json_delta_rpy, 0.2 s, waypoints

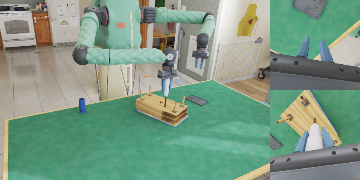R 804 -21 208, 2 0 -100, 0 -100 0, 35. L 614 398 231, 0 0 -100, -89 -45 0, 28. Base. Camera 1829 -773 766, -81 42 -42, 45 89 2

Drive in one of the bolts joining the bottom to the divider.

{"right": {"position": {"x": -1.2, "y": -0.6, "z": -2.8}, "rotation": {"roll": -0.3, "pitch": 1.1, "yaw": 0.0}, "grip": 0.00}, "left": {"position": {"x": 0.0, "y": 0.0, "z": -0.1}}, "base": {"forward": 0.0, "left": -0.1, "turn_left": 0.0}}
